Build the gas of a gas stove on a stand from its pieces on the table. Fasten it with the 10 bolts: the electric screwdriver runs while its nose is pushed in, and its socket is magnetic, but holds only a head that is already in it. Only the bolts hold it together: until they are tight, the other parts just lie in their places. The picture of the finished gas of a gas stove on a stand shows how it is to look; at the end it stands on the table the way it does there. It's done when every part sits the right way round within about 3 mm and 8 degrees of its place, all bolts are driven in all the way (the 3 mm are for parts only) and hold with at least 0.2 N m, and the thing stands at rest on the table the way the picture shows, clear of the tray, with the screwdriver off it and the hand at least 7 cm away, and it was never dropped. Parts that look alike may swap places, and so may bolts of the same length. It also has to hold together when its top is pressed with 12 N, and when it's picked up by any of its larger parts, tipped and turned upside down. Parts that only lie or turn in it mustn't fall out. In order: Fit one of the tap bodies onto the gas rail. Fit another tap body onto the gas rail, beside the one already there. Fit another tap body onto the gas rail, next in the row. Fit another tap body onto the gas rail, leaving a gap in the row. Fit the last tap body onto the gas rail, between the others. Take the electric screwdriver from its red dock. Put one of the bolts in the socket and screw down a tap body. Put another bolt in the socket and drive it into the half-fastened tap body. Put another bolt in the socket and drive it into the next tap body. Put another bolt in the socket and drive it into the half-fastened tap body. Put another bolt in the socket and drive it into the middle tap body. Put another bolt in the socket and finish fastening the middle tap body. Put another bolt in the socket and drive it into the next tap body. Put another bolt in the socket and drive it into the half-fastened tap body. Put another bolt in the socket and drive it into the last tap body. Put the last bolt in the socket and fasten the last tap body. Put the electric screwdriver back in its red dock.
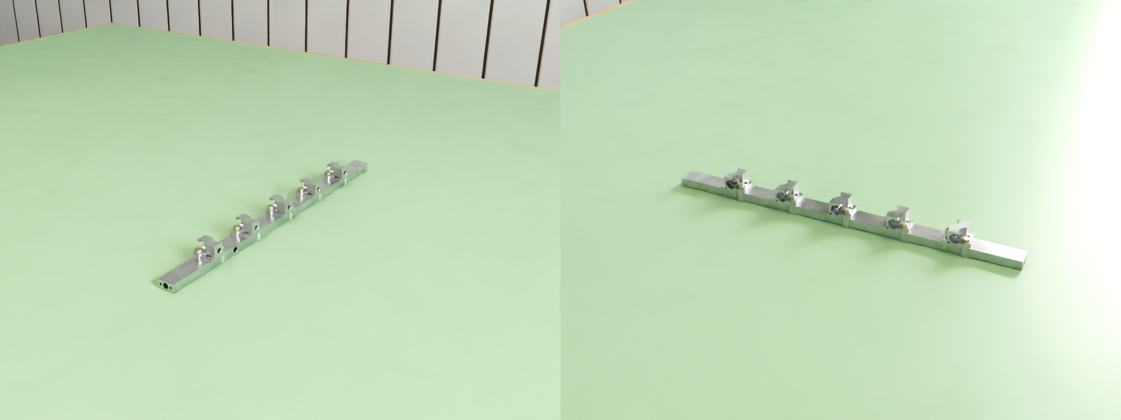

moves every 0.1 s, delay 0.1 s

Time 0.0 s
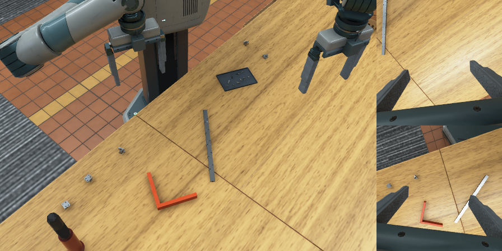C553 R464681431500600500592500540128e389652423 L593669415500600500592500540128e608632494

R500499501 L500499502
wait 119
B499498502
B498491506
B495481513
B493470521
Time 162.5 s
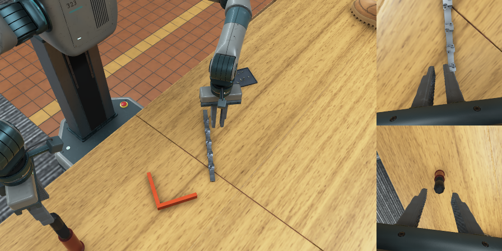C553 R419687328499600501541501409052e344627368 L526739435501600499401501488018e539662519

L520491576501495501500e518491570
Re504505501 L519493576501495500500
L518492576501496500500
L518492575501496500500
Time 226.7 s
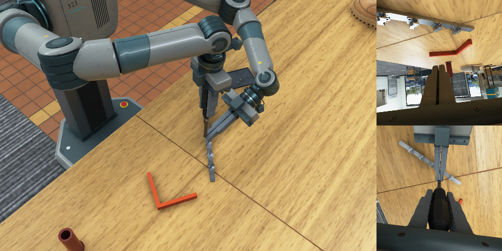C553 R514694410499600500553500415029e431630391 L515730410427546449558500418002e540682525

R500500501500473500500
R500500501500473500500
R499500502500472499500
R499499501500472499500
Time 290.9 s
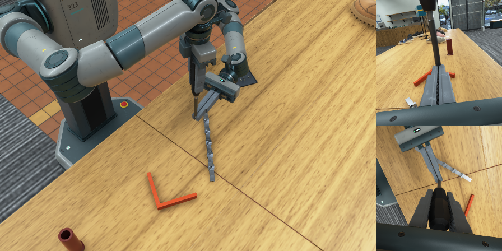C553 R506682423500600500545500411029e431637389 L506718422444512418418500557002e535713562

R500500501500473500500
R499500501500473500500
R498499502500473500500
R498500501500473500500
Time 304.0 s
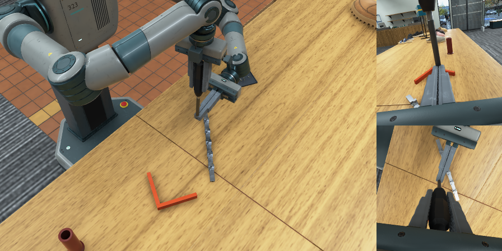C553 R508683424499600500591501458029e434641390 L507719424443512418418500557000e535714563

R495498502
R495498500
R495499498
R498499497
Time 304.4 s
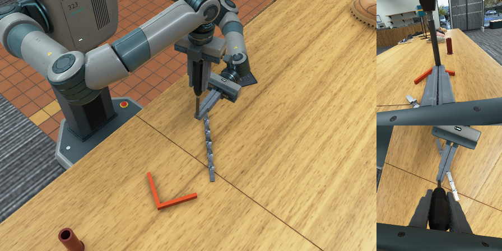C553 R507683424500600500591500458029e434641390 L507719424443511418418500557000e535714563

R500499498501501501500
R500499499500507501500
R500499501500515501500
R499499502499522500500
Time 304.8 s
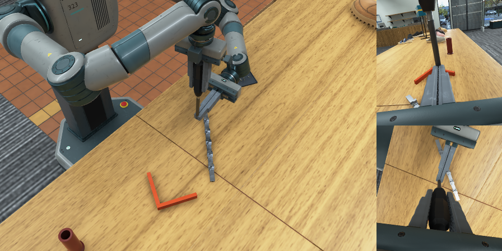C553 R508683424499600501589501455029e434641390 L507719424443512418418500557000e535714563

R498499502500526500500
R497499502500527500500
R497498501500527500500
R497498500500527500500
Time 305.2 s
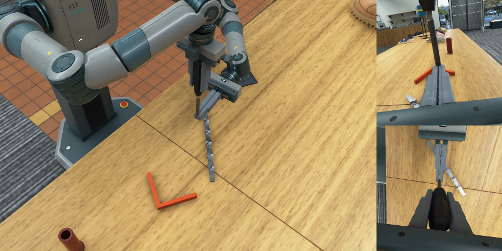C553 R508683424499600500575501433029e434640390 L507719424443512418418500557001e535714563

R497499500500527500500
R498499499500527500500
R499499500500527500500
R499499500500528500500
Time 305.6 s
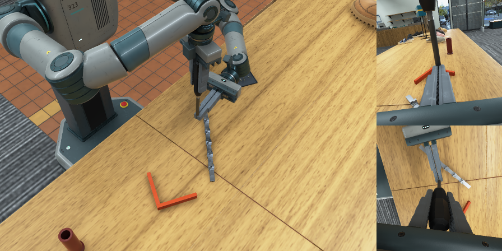C553 R507683424500600500553500415029e433640390 L507719424443512418418500557002e535714563

R499499501500528500500
R498499502500528500500
R498499502500527500500
R497499501500527500500
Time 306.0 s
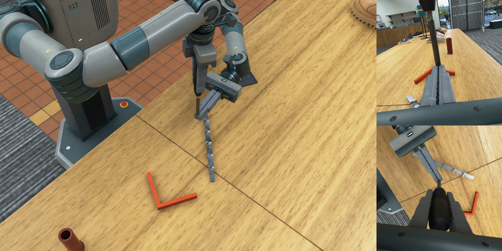C553 R507683424500600500526500403029e433639390 L507719424443512418418500557002e535714563

R498499500501526500500
R498499500501520500500
hold
hold
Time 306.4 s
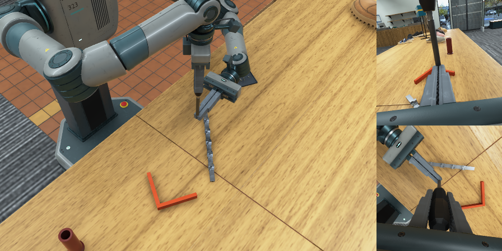C553 R507683424500600501500501400029e433638390 L507719424443512418418500557002e535714563

hold
hold
hold
Re503506501
L499500500
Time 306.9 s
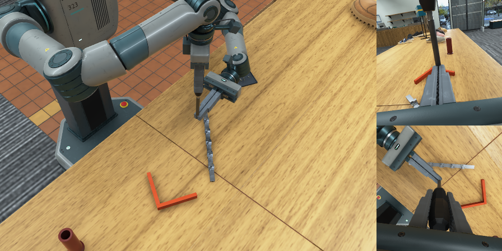C553 R507683424500600501498501400029e433638390 L507719424443512418418500557002e535714563

L499502500
R496496497500500500500e498498499 L498501500
R492492493e492488497 L497498499501500500500
R490490491 L497496499
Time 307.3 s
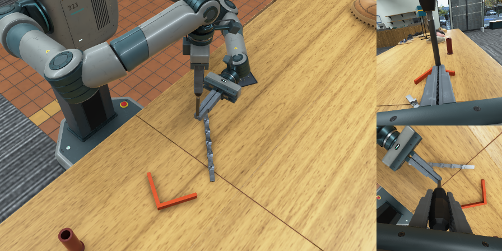C553 R507683424500600501498501400029e433639390 L507719424443511418418500557002e535715563

R491490492 L498497499502500499500
hold
hold
hold
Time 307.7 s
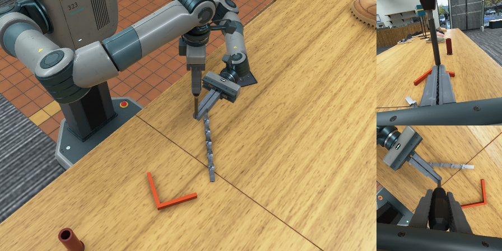C553 R505682422501600502498502400029e429636388 L507718423443512419418499557002e535713562

R499498501498500501500
hold
hold
L498499500
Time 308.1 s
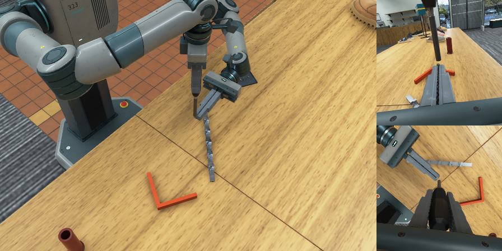C553 R505681422499600500498500400029e430635389 L507719424443513419418499557002e536713563

R498498500
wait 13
L498499499
L495500496
L493500494499500500500
L494498494
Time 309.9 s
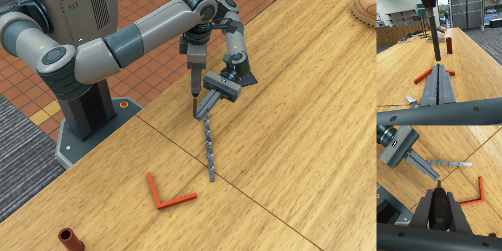C553 R505681422499600500498500400029e430635389 L507719423443513419418499557002e535713563

L495497496
L498496499
hold
hold
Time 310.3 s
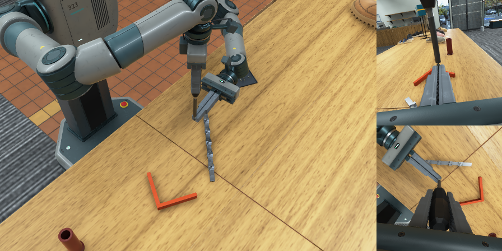C553 R505681422499600500498500400029e430635389 L505718422443512418418500557002e535713561

hold
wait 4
R499500500
R498500501
R498501501
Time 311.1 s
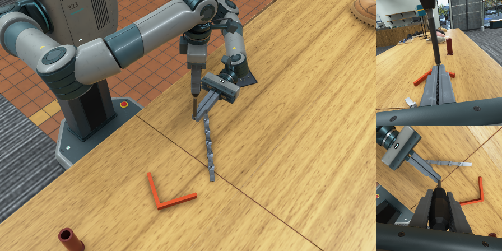C553 R505681422499600500498500400029e430635389 L506718422443512418418500557002e535713561

R499501501 L498498500
R500501500
R500501501501500500500
R499501502
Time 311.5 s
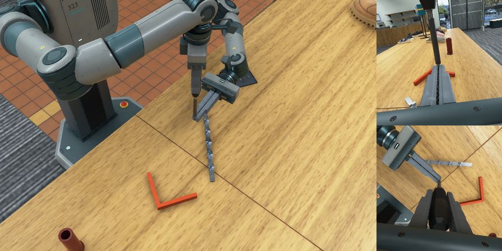C553 R505682422499600500498500400029e430635389 L506718422443512418418500557002e535713561

R499500502
R500500501
R500500501
R499500501500499500500
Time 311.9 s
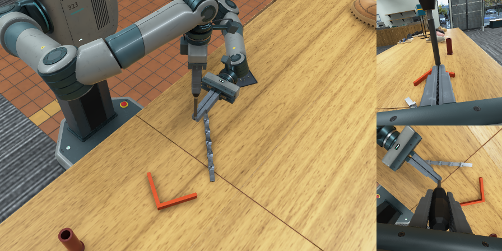C553 R506682422499600500498500400029e430635389 L505718422443512419418500557002e535713561

R498499501500493499500
R499499500500485499500
R499499500501478499500
R499499500500475500500
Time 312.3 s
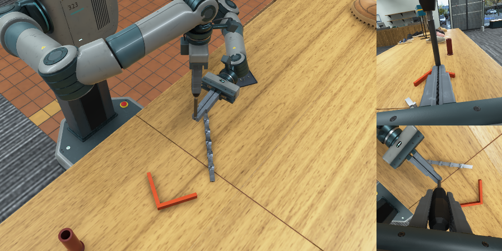C553 R506682422499600500506500400029e431636389 L506718422443512418418500557002e535713561

R499500501500473500500
R498499501500473499500
R497499500501472499500
R497499499501473499500
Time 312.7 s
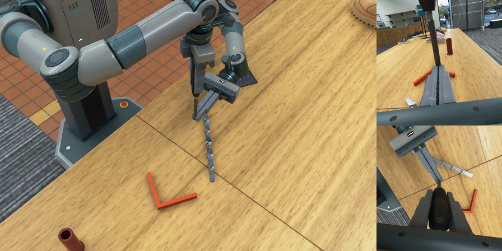C553 R506682422499600500534500406029e431637389 L506718422443512418418500557002e535713561

R498499499501473500500
R500499499500473500500
R501500500500473500500
R500500501500472500500
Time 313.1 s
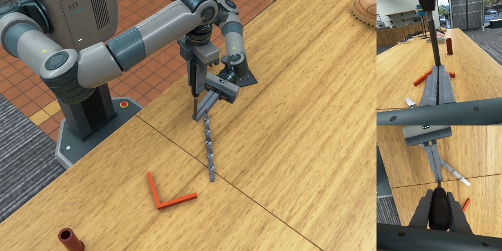C553 R506682422499600500559501419029e431638388 L505718422443512418418500557002e535713561

R499499502500472499500
R498499501500472499500
R498499501500473499500
R499500500501474500500
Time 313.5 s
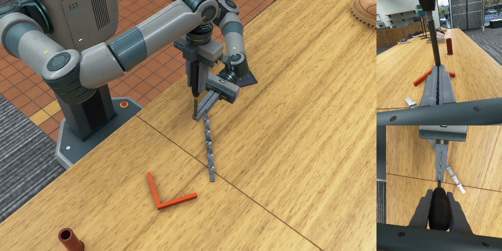C553 R506682422499600500580500440029e432639389 L506718422443512418418500557002e535713562

R499500500501480500500
hold
hold
hold
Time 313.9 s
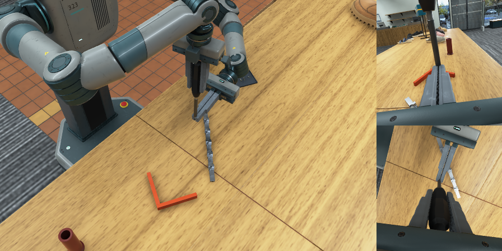C553 R506682422499600500590501457029e432640389 L506718422443512418418500557002e535713562

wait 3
R498499499
R498499498
R499499498
R501499499
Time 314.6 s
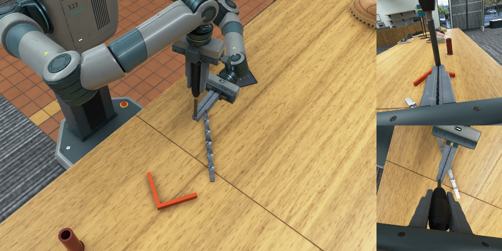C553 R506682422499600500591501458029e432640389 L505718422443512418418500557002e535713561

hold
R501499503499500499500
R499499503
R497499503
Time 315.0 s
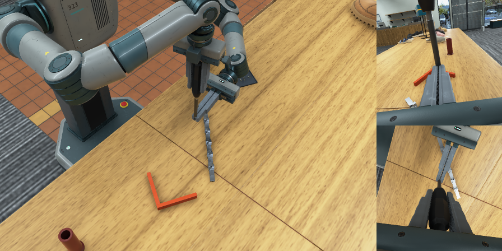C553 R506682422498600500591502458029e433640389 L506718422444512418418500557002e535713561

R496499501
R496499499
R498500498
R500499498
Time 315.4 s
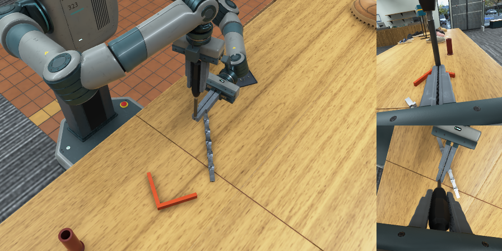C553 R506682422499600499591500458029e432640389 L505718422443512418418500557002e535713562

R501499499500505500500
R501499500500513500500
R500499501499520499500
R499499502499525499500
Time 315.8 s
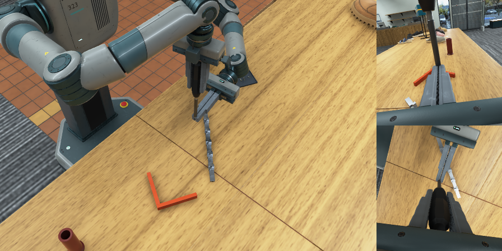C553 R506682422499600500589501454029e432640389 L506718422443512418418500557002e535713561

R498499502499527499500
R498499501499527499500
R498500501500527499500
R498500499500527499500
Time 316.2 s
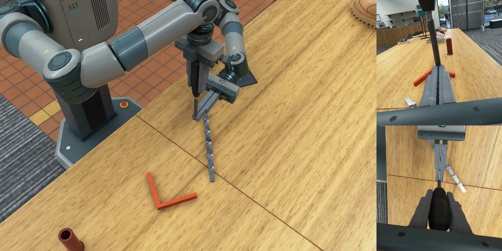C553 R506682422499600499574501432029e432639389 L506718422443512418418500557002e535713561

R498499499500528499500
R499499499500528499500
R499499500499527499500
R499499501499527499500
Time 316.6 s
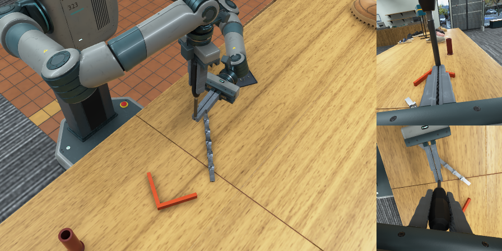C553 R506682422499600500551501414029e432638389 L505718422443512418418500557002e535713561

R499500501499527499500
R498499501499527499500
R498499501500527499500
R498499500500527499500
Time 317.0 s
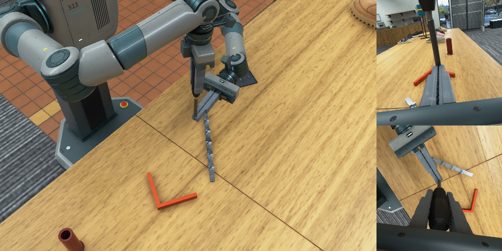C553 R506682422499600500525500403029e432637389 L505718422443512418418500557002e535713561

R498499500500523500500
hold
hold
hold
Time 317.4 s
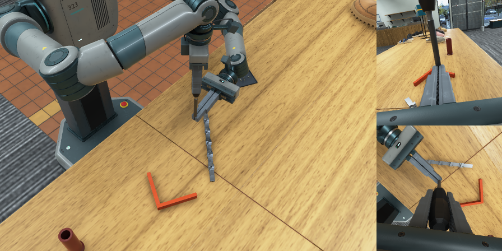C553 R506682422499600500500500400029e431636389 L505718422443512419418500557002e535713561

hold
hold
Re504510500
L499499500
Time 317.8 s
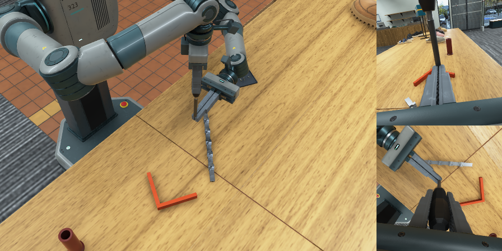C553 R506682422499600500498500400029e431636389 L505718422443512419418500557002e535713561

R498498499500500499500e500503499 L500501501
R498497498 L501502502
L503501505
L504500506501499500500
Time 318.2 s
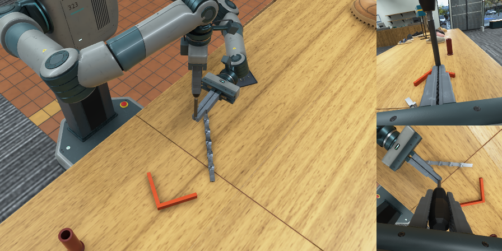C553 R506682422500600501498501400029e431637389 L506718422443512418418500557002e535713561

hold
hold
hold
hold
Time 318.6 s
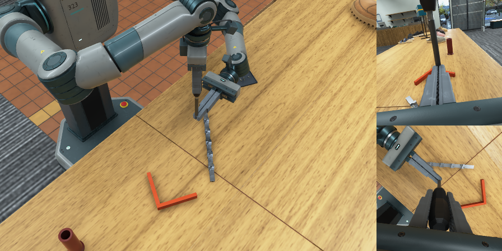C553 R506682422502600503498503400029e430638388 L507718423444512418418499557002e535713562

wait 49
R497497498 L500500502
R498498499e504492506 L499500501
R499499499 L497500499
L496499498
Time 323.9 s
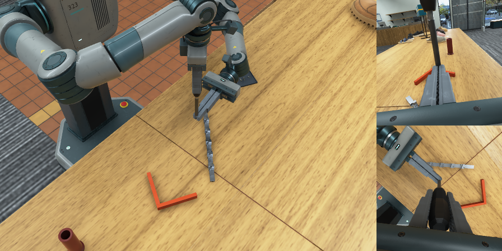C553 R506682422501600502498502400029e430637388 L506718423444512418417499556002e535713563

R499499499 L495498497499500500500
hold
hold
hold
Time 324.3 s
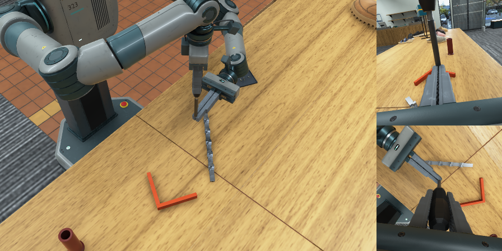C553 R506682422499600500498500400029e431636389 L506718422444512418417499556002e535713562

hold
hold
L498498500
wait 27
L498498500500500500514
L498499500500501500509
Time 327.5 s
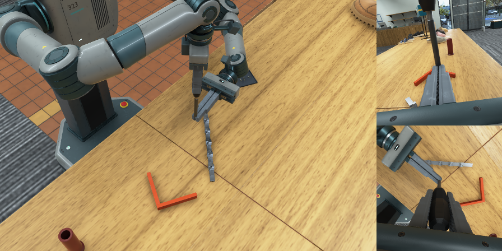C553 R506682422499600500498500400028e431636389 L506718422444512418417499556002e535713562

hold
R499498500
hold
hold
hold
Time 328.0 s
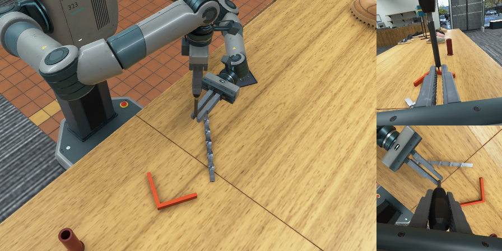C553 R506683422499600500498500400028e431636389 L506718422443512418418499557011e535714561

L499499502
L501499504
L504502508502500498500
L508507512504500497500
R499500498e499497501 L511515516508500494500
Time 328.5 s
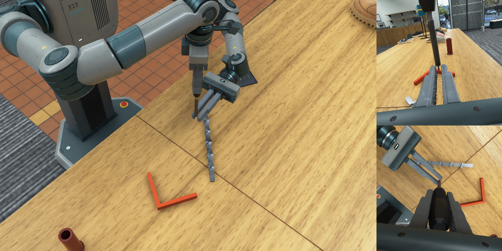C553 R506683422499600500498500400028e431636389 L506719423443513418418499557011e535713562

R500504497 L513524519512500492497
R503512492e500501500 L515534520516500488500
R507522487 L516543520520500486495
R511532481 L518546519521500485500
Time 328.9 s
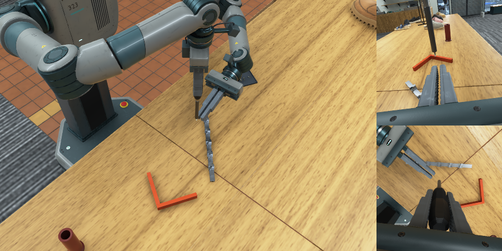C553 R507685421500600500498500400028e431635389 L510726429445527421418500557000e538708566

R515542477 L517546516520500486500e512469494
R518548475 L515541512516500489500
R520550475 L510534508511500492500
R519549477 L506524505
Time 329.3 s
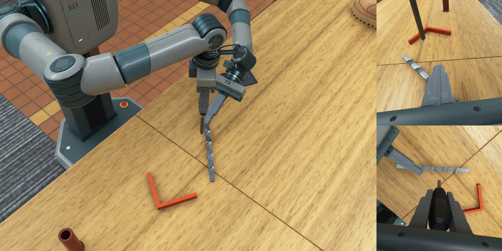C553 R512698414499600500498500400028e432641388 L516740433450549428418499557000e542698566

R516545480 L503516503
R512538485 L501509501
R507530491
R503521496
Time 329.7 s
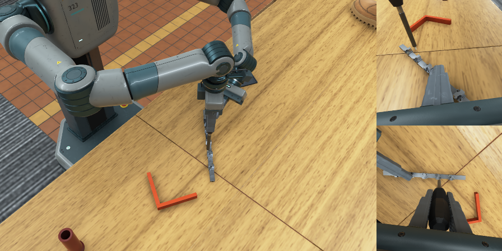C553 R518712408499600500498500400028e435650389 L517745434451553430418499557000e542698565

R500513499
hold
R498502500
hold
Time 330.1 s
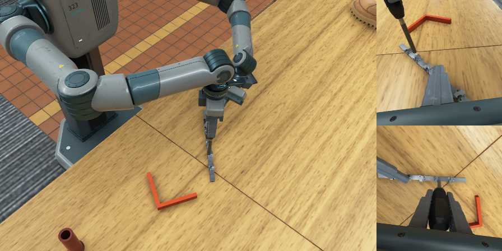C553 R518716408500600500498500400028e435653389 L517746434452553430418499557000e542698565

hold
hold
hold
hold
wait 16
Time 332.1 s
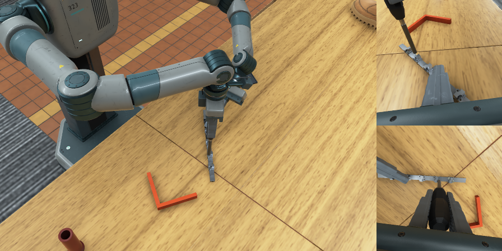C553 R518717408500600500498500400028e435653389 L517746434452553430418499557000e542698565

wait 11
R498498501
R498498502
R497499502
hold
R498501501
